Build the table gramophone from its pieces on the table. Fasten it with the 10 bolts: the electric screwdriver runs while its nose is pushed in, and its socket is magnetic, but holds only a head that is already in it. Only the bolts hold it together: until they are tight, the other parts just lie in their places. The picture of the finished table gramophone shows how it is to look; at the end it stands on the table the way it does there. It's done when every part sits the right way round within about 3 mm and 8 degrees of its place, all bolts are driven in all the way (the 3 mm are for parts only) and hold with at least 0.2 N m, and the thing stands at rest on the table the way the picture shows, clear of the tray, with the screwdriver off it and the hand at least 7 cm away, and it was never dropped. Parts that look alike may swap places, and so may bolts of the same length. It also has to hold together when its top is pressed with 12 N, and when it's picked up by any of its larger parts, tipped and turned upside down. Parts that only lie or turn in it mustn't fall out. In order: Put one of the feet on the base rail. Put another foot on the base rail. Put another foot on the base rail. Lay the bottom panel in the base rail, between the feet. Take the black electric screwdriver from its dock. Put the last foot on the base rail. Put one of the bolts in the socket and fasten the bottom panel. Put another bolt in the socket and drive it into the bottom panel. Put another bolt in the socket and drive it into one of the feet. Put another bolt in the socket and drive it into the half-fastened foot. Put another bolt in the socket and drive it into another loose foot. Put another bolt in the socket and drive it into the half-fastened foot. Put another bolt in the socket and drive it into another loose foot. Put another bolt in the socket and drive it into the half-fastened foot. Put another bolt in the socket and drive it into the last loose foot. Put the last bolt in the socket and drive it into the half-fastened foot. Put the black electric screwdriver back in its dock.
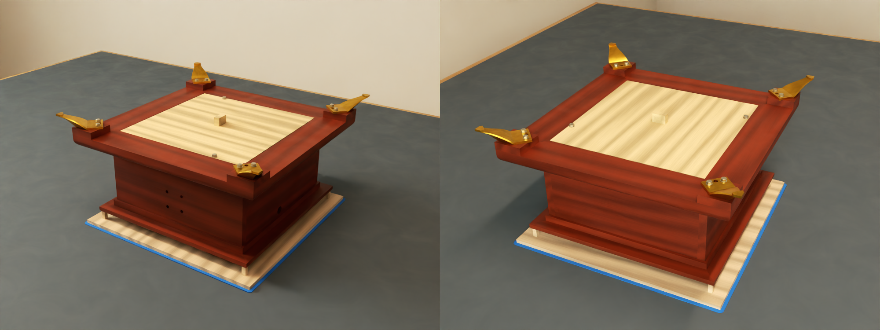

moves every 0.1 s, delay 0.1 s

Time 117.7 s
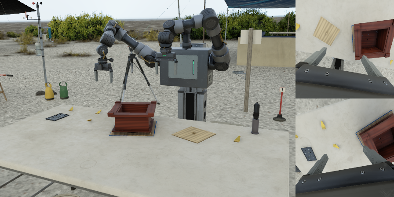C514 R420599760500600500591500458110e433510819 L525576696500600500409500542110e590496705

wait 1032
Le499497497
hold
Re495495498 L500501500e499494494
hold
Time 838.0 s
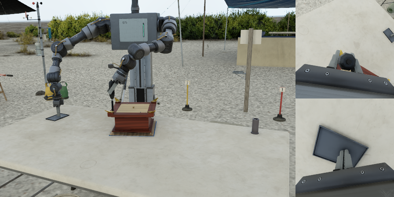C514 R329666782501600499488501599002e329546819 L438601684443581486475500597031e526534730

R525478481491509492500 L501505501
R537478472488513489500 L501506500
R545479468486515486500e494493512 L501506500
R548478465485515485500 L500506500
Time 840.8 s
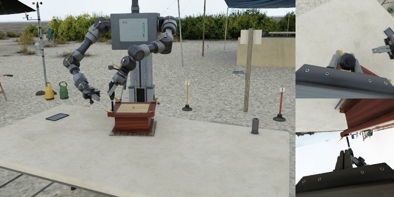C514 R416620715556518419582500557002e351574819 L438603684443581485475500597031e525535730

hold
L500506500
hold
hold
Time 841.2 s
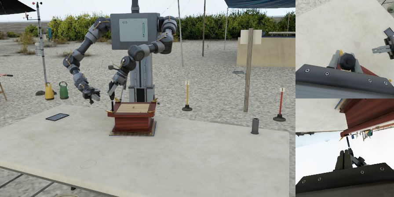C514 R416620715556518419582500557002e351573819 L438603684443581485475500597031e525535730

hold
hold
hold
hold
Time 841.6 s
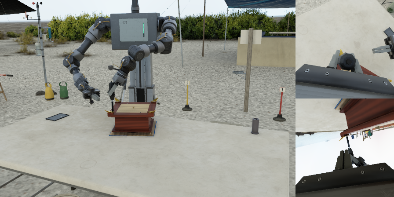C514 R416620715556518419582500557002e351573819 L438603684443581485475500597031e525535730

hold
hold
L500506500
hold
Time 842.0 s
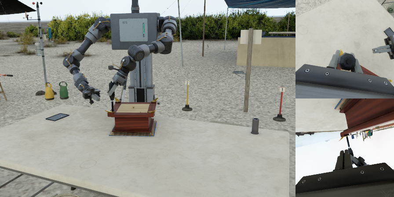C514 R416620715556518419582500557002e351573819 L438603684444581485475500597031e525535730

hold
hold
hold
hold
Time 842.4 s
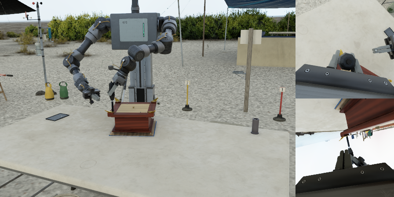C514 R416620715556518419582500557002e351573819 L438603684443581485475500597031e525535731

hold
hold
hold
hold
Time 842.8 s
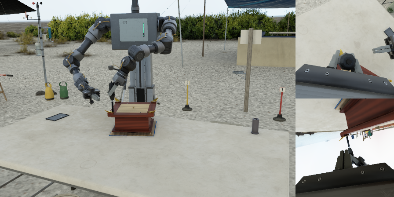C514 R416620715556518419582500557002e351573819 L438603684443581485475500597031e525535731

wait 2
L500504500
L500501500
L500498500
L500495500
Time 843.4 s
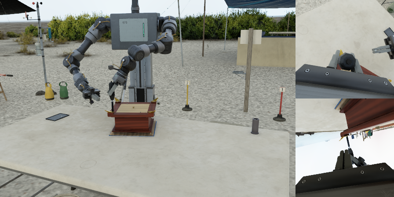C514 R416620715556518419582500557002e351574819 L438602684443581485475500597031e525534730

L500493500
R500500500 L501489500
L501489501
L501493501
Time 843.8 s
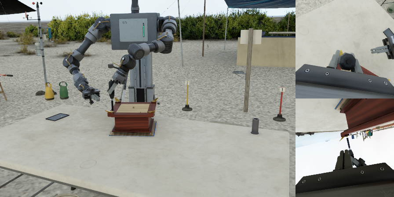C514 R416620715556518419582500557002e351573819 L438600684444581485475500597031e526533730

hold
hold
hold
L500499501
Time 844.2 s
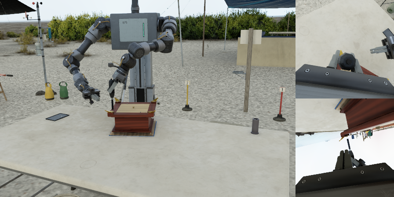C514 R416620715556518419582500557002e351574819 L438599684443581485475500597031e526533730

hold
hold
hold
hold
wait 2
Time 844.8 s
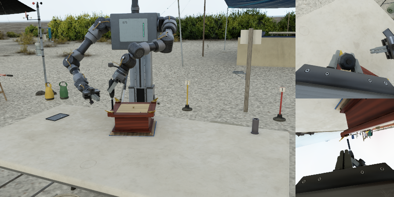C514 R416620715556518419582500557002e351574819 L438599684443581485475500597031e526533730

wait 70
L500497501
L498493504
L492487510e501493498
L484481519
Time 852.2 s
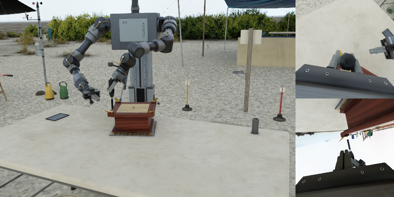C514 R416620715556518419582500557002e351574819 L436597685443581485475500597031e527532729

L475479528
L468479536
L465480539
L465480539
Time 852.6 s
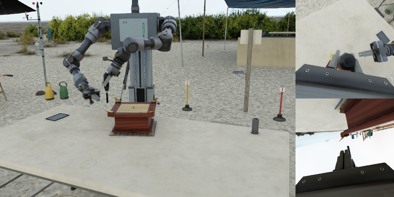C514 R416620715556518419582500557002e351573819 L425589698444581485475500597031e522530730

L468481535
L471484532
L477490526
L484496518
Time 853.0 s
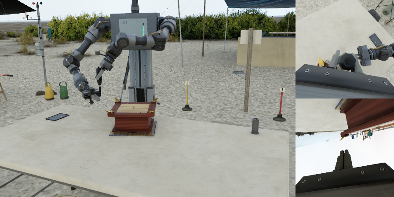C514 R416620715556518419582500557002e351573819 L414583711443581485475500597031e513529731

L491501510
L497504505
L500504502
hold
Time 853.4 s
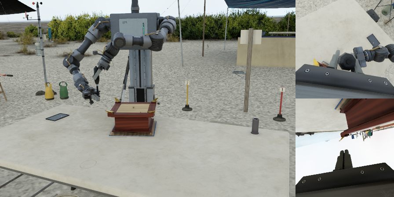C514 R416620715556518419582500557002e351573819 L411584714443581485475500597031e511530732

hold
L500499500
hold
hold
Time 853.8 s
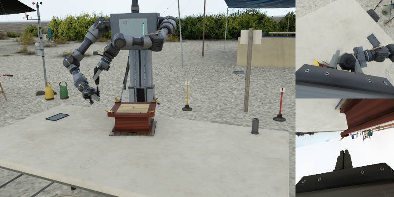C514 R416620715556518419582500557002e351573819 L411585714443581485475500597031e511530732

hold
hold
hold
L501499501500499500500
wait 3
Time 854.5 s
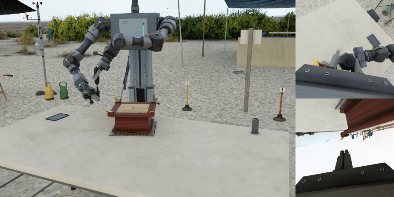C514 R416620715556518419582500557002e351573819 L411585714444581485474500597031e511530732

hold
L500499500
Le500496499
hold
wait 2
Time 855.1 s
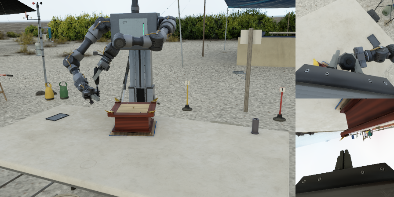C514 R416620715556518419582500557002e351573819 L411585714444581485474500597031e511529732

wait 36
L501499500500498500500
L502500499500492500500
L503501499500485500500
L502502499500481500500
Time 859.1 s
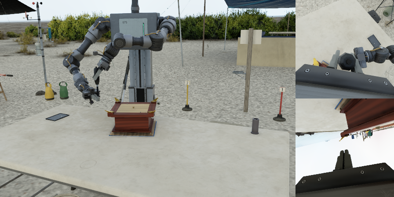C514 R416620715556518419582500557002e351573819 L412585713445581481467500595031e511531733

R500499501 L501502499500483500500
L501503500500490500500
L501503500
L501503500
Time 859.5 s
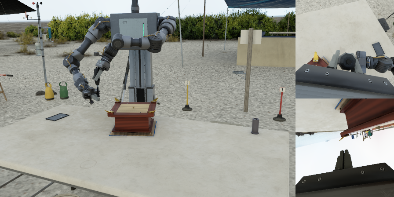C514 R416620715556518419582500557002e351573819 L412586713449581471450500587031e509533734

hold
L501501500
L500501500500499500500
L501501500499496500500
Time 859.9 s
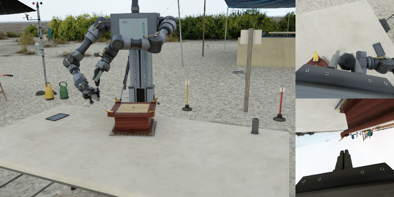C514 R416620715556518419582500557002e351573819 L412587713449581471450500587031e509533734

R500499500 L502500500499494500500
L503499501500493500500
L501500501500495500500
L499500501500500499500
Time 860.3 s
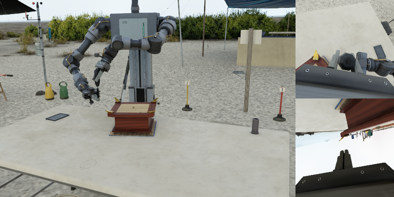C514 R416620715556518419582500557002e351573819 L412588713451581466443500582031e508534735

L498500501500507499500
L499499501500514500500
L501500501500516500500
L502500501
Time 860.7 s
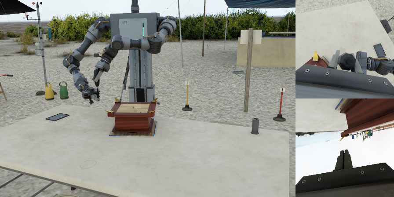C514 R416620715556518419582500557002e351573819 L412588713448581472453500588031e510534734

L502500501500501500500
L501500501500492500500
L501500500500489499500e494499501
L500500500500492499500
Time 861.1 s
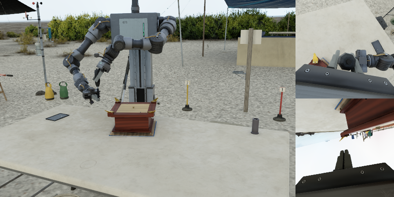C514 R416620715556518419582500557002e351573819 L412588713448581472452500588031e510534734

hold
hold
hold
hold
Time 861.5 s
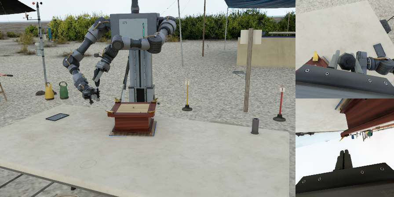C514 R416620715556518419582500557002e351574819 L412588713450581469448500586031e509533734

hold
hold
hold
hold
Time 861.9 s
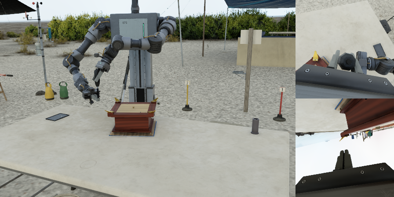C514 R416620715556518419582500557002e351574819 L412588713450581469448500586031e509534734

hold
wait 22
R500499500499500500514
R500499500499500500510
hold
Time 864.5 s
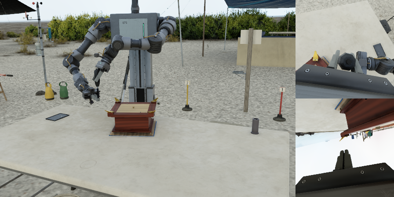C514 R416620715556518419582500557010e351574819 L412588713450581470448500586031e509534734

L500498500
hold
R499501503 L503496500
R495502507501501499500 L506494499
R487506514505502499500 L515492494500502500500
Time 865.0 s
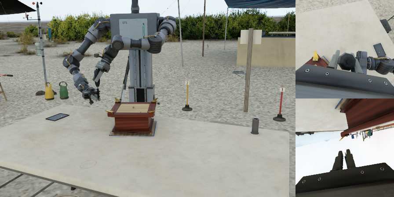C514 R416620715556517419582500557012e350574820 L413588713450581470448500586031e510533734

R478511522511504498500 L527493489500503500500
R468516527519508496500e478483520 L540496485500504500500
R461519529525513494503 L549501483500505500500
R456521530529516494500 L554503480500505500500
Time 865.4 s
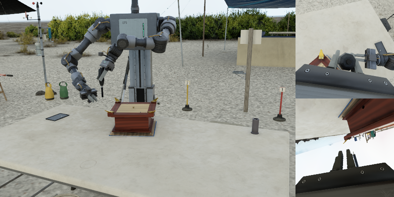C514 R406625724551530419586486549012e343568827 L424586708449581472452500588031e524533730

R455522531530519494497 L555504479500505500500
R454522531529521494500 L554505479500505500500e551499498
R453522533529523494500 L554506479500505500500
R453521534527525495500 L554506478500505500500
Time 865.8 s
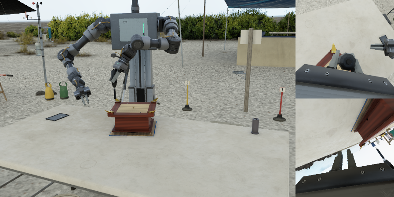C514 R388634737534558426592464514009e334560835 L446588699447581475458500591031e545534729

R454520534526526497500e486480507 L553505478501505500500
R453521535524528498500 L554505478500506500500
R453520534523529499500 L553503479500506500500
R453521535521531500500 L552504480500505500500
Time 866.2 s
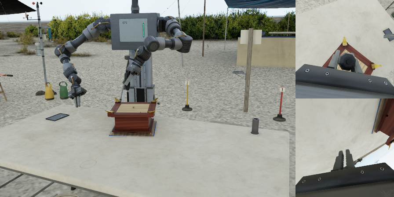C514 R369642751513580441587462468009e330553838 L467590690445581480466500594031e561533731

R452519535520532501500 L550504479500504500500
R452519535518532503500 L546505481500504500500e524492506
R452518533517533505500 L540504484500504500500
R453519532515533506500e504505491 L531504488499503500500
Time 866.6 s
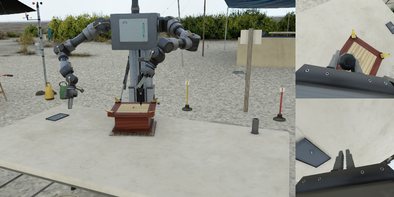C514 R351650765490592463564477426009e329552838 L486592682444581484471500596031e571530734

R456519531513531507500 L521506492
R463518527510527507500 L512509495500501499500
R471516522507522507500 L506510498
R481517515505515505500 L502509500
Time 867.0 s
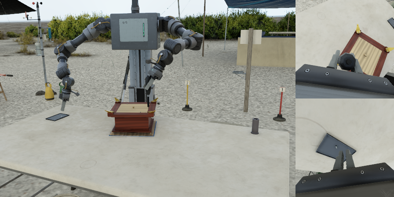C514 R334656777472595486530495405009e332556836 L493595679444581485474500597031e573531735

R489517509503509504500 L501507501
R497515504 L500504500
R500511502
R500507501
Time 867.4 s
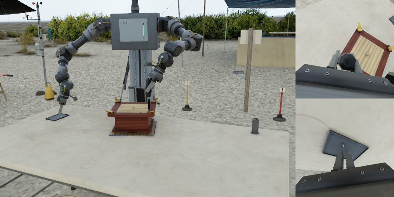C514 R330663780466594493519500402009e334560834 L494598679444581485474500597031e573532735

R500503500500500500500
hold
hold
L501499501
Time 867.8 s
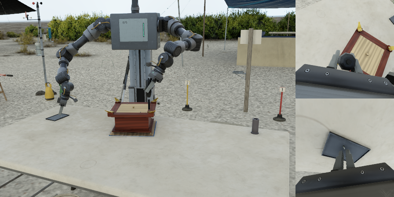C514 R331664780466594493519500402009e335560834 L493598679444581485474500597031e573532735

hold
hold
hold
hold
hold
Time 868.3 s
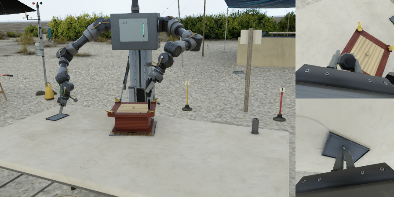C514 R331664780466594493519500402009e335560834 L494598679444581485474500597031e573532735

hold
hold
hold
hold
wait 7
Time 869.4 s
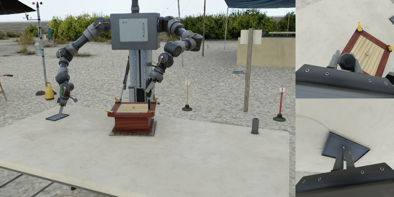C514 R331664780466594493519500402009e335560834 L494598679444581485474500597031e573532735

hold
hold
hold
hold
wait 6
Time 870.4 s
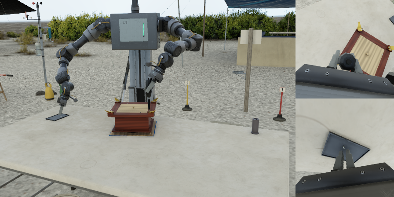C514 R331664780466594493519500402009e335560834 L494598679444581485474500597031e573532735

hold
hold
hold
hold
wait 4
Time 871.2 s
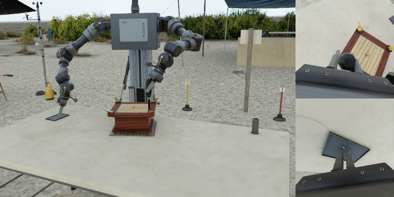C514 R331664780466594493519500402009e335560834 L494598679444581485474500597031e573532735

hold
hold
hold
hold
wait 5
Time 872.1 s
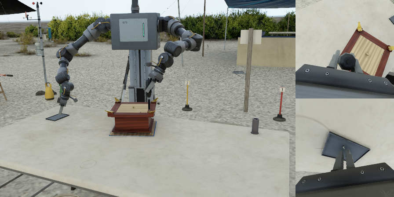C514 R331664780466594493519500402009e335560834 L494598679444581485474500597031e573532735

hold
hold
hold
hold
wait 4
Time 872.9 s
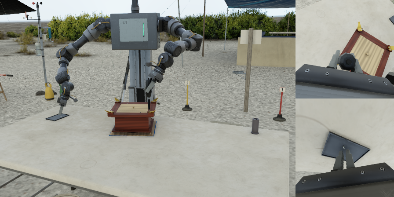C514 R331664780466594493519500402009e335560834 L494598679444581485474500597031e573532735

hold
hold
hold
hold
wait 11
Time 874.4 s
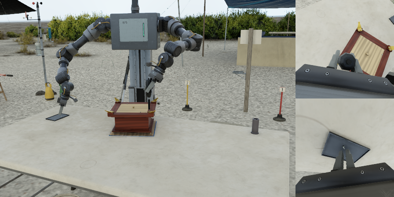C514 R331664780466594493519500402009e335560834 L494598679444581485474500597031e573532735

hold
hold
hold
hold
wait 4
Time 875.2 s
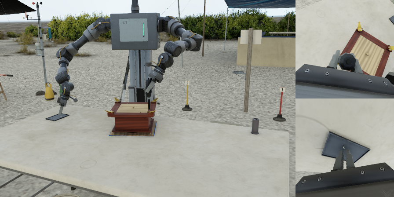C514 R331664780466594493519500402009e335560834 L494598679444581485474500597031e573532735

hold
hold
hold
hold
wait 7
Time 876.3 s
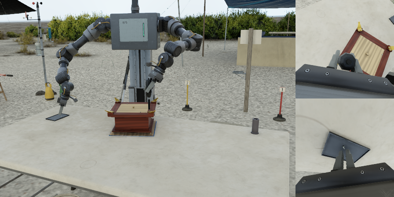C514 R331664780466594493519500402009e335560834 L494598679444581485474500597031e573532735

hold
hold
hold
hold
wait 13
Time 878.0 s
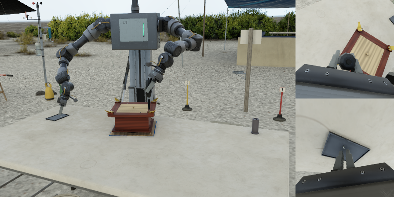C514 R331664780466594493519500402009e335560834 L494598679444581485474500597031e573532735

hold
hold
hold
hold
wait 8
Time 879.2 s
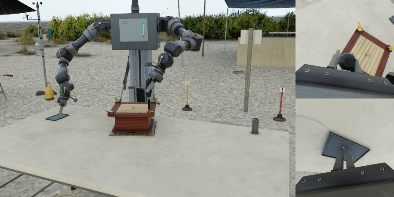C514 R331664780466594493519500402009e335560834 L494598679444581485474500597031e573532735

hold
hold
hold
hold
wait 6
